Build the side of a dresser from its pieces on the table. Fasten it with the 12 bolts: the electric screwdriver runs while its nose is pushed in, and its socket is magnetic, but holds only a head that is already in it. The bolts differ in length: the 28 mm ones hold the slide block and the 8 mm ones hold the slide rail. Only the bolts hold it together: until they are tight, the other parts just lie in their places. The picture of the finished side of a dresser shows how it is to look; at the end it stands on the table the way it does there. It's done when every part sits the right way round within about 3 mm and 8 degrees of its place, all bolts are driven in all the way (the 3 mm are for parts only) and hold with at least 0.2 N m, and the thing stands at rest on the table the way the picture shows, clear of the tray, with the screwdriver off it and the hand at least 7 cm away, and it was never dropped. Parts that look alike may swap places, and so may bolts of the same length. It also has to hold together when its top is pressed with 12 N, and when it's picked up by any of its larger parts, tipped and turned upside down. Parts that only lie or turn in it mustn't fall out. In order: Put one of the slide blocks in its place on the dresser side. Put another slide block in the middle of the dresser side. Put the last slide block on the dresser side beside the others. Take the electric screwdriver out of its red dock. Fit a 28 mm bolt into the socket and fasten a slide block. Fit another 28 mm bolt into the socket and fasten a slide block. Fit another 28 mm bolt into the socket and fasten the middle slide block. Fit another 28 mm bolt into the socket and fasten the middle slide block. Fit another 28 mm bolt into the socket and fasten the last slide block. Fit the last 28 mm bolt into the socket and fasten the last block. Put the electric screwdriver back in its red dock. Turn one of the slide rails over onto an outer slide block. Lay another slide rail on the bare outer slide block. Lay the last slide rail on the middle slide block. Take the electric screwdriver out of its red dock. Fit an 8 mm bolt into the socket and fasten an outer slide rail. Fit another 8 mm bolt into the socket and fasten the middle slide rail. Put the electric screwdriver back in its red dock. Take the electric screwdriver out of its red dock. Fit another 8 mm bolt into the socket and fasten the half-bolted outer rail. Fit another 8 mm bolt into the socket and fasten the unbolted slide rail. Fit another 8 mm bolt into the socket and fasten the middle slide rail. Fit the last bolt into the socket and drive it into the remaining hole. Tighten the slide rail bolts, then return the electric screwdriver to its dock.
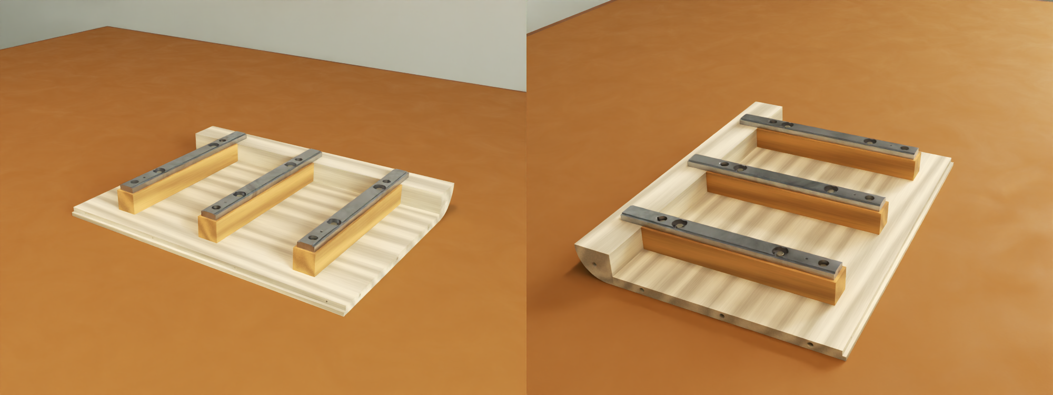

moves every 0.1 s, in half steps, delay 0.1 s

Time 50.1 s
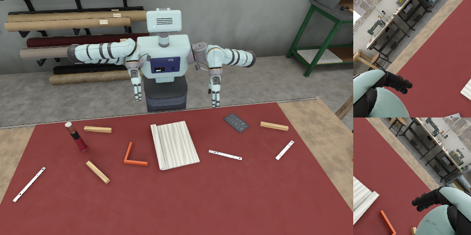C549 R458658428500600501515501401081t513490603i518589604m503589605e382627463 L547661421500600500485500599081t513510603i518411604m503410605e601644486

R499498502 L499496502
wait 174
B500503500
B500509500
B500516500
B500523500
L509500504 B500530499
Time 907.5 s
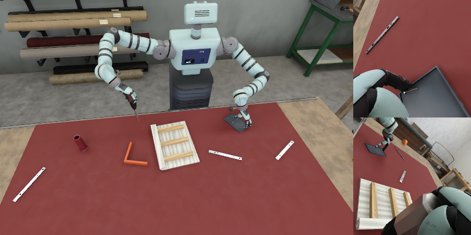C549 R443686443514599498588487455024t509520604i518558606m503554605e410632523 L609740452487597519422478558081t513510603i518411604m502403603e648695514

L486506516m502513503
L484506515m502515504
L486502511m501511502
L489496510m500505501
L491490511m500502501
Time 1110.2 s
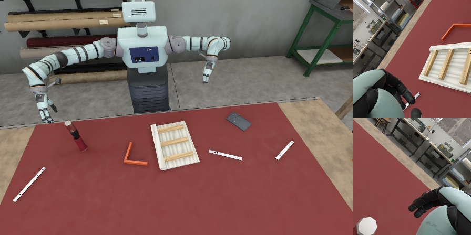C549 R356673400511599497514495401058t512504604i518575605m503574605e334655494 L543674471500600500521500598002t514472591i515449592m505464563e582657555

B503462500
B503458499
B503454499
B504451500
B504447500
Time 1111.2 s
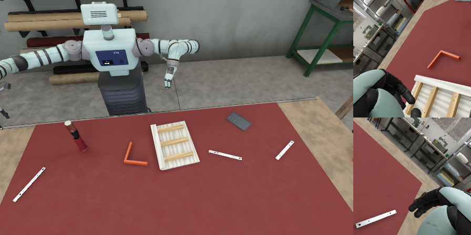C549 R298673388511599496514495401058t512504604i518575605m503574605e275655481 L486674458500600500522500598002t514472591i515449592m505464563e523657541

B505431499
B505429499
B505428499
B506428499
B506427499
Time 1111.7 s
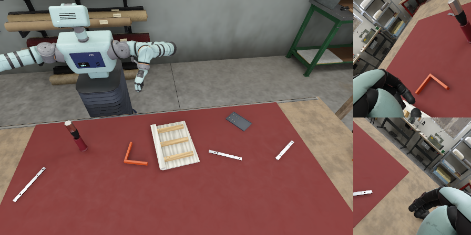C549 R263673381511599496513495401058t512504604i518575605m503574605e244655475 L451674450500600500522500598002t514472591i515449592m505464563e492657535

B506426499
B506426499
B506426499
B505427499
B505428499
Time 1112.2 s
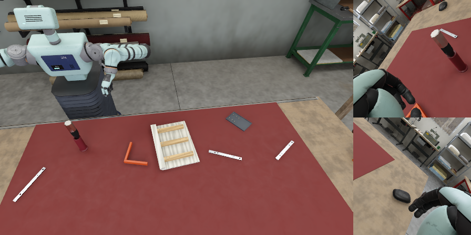C549 R222673373511599496513495401058t512504604i518575605m503574605e204655467 L410674441500600500522500597002t514472591i515449592m505464563e452657525

B505429499
R501496503 B506430500
B505432500
B505434499
B505437499
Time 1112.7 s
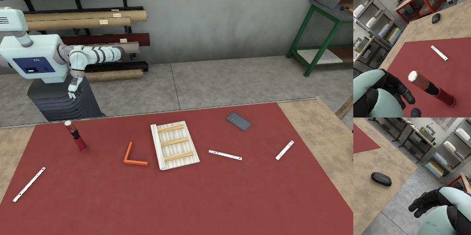C549 R184674365511599496513495401058t512504604i518575605m503574605e165655459 L372674433500600500522500597002t514472591i515449592m505464563e414657517

B505440499
B504443499
B504446499
B504448500
B504452500
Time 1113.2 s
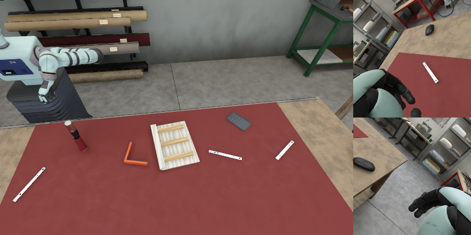C549 R152673359511599496513495401058t512504604i518575605m503574605e133655453 L340674426501600500523500597002t514472591i515449592m505464563e382657510

B503456499
B503461499
B503465500
B502469500
B502473500
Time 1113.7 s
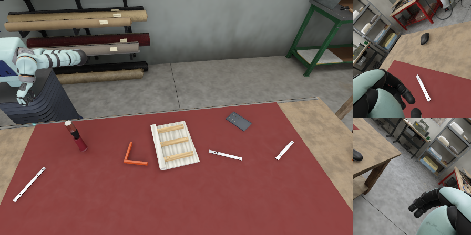C549 R130673355511599496512495401058t512504604i518575605m503574605e110655449 L318674422501600500523500597002t514472591i515449592m505464563e359657505

B502478499
B501483499
B501488500
B501492500
hold
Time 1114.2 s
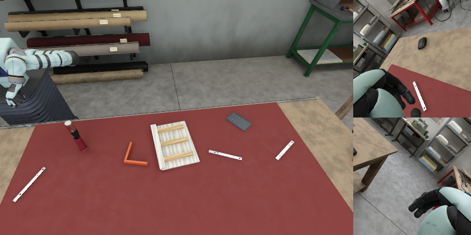C549 R120673353511599496512495401058t512504604i518575605m503574605e099655447 L308674420501600500523500597002t514472591i515449592m505464563e348657503

hold
hold
hold
hold
hold
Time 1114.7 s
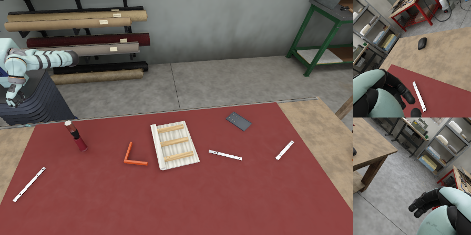C549 R120673353511599496512495401058t512504604i518575605m503574605e098655447 L308674420500600500523500597002t514472591i515449592m505464563e347657503

hold
hold
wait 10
L502500501500498500500t500506500i499495500
L504506495500494500500t500509501i499491499
L507514485499486502500
